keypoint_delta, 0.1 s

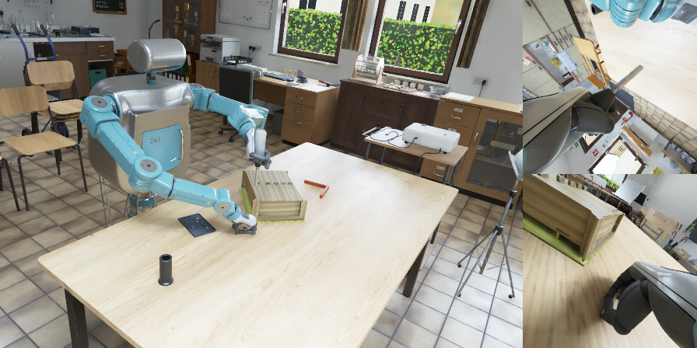R 14 846 1304, -4 97 24, 98 0 18, 0, tips 18 39 106, 19 52 108, 6 43 73. L 94 490 1219, 91 29 -29, 38 -30 87, 0, tips 37 -65 102, 19 -34 73, 5 -34 72. Base. Camera 841, 4 40 91, 100 -10 0

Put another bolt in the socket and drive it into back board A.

R499495500t500502500i500497499m500500497 L500499500499500500499500500t497494497i502490481m501492482 B500500500
